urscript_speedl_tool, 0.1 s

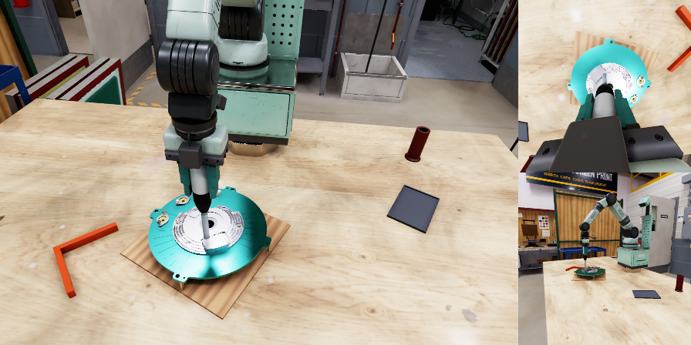R -92 399 451, 0 100 0, -99 0 13, 35. Camera 600, 2 62 78, 100 -3 0

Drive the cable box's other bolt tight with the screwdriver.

speedl(in_tool([0.000, 0.000, 0.000, 0.00, 0.00, 0.00]), a=5)
rq_move(255)
